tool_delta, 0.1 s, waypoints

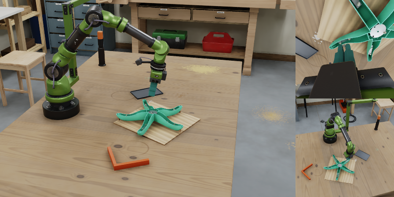R 15 706 1519, -20 98 4, -4 3 -100, 6. Camera 809, 0 44 90, 100 1 0

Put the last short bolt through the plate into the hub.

R501530499496513478494
